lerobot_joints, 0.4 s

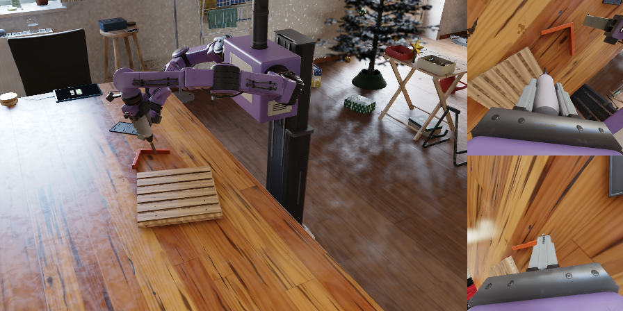R joints 47 62 113 123 25 69 87, 509 -178 54, 53 22 -82, -52 -68 -52, 2. L joints 114 17 63 67 101 106 -46, 550 69 229, -25 -15 -96, -76 -58 29, 37. Torso joints 700. Base. Camera 883 1519 987, -37 -77 -52, -90 43 0
{"right_j1.pos": 47.1, "right_j2.pos": 62.4, "right_j3.pos": 112.9, "right_j4.pos": 122.7, "right_j5.pos": 24.6, "right_j6.pos": 68.6, "right_j7.pos": 87.2, "right_grip.pos": 2, "left_j1.pos": 113.9, "left_j2.pos": 17.1, "left_j3.pos": 63.1, "left_j4.pos": 66.6, "left_j5.pos": 101.4, "left_j6.pos": 105.6, "left_j7.pos": -45.6, "left_grip.pos": 39, "t1.pos": 699.8, "forward.pos": 0.0, "left.pos": 0.0, "turn_left.pos": 0.0}

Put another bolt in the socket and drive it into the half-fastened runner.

{"right_j1.pos": 46.3, "right_j2.pos": 56.0, "right_j3.pos": 106.2, "right_j4.pos": 124.3, "right_j5.pos": 4.6, "right_j6.pos": 60.7, "right_j7.pos": 75.4, "right_grip.pos": 0, "left_j1.pos": 109.6, "left_j2.pos": 4.0, "left_j3.pos": 62.9, "left_j4.pos": 46.9, "left_j5.pos": 101.9, "left_j6.pos": 114.3, "left_j7.pos": -60.3, "left_grip.pos": 29, "t1.pos": 700.4, "forward.pos": 0.1, "left.pos": 0.0, "turn_left.pos": 0.0}
